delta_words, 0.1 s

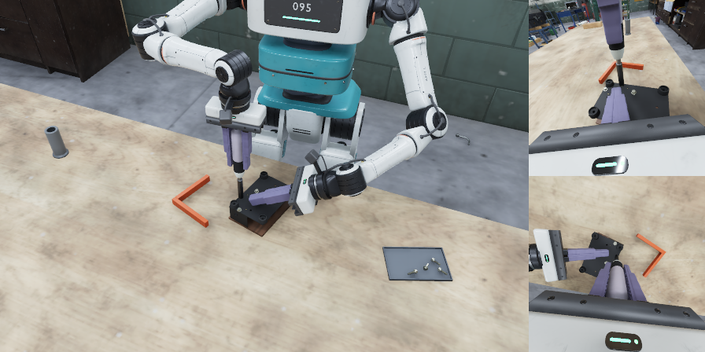R -67 741 840, 0 100 1, -95 0 32, 29. L -28 852 818, -87 45 20, 22 0 98, 0. Base. Camera 918, 0 68 73, 100 1 0

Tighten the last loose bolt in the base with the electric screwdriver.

R right 5 up 14 away 3 tipaway 0 close 29 L right 2 down 8 tipright 1 B500500500
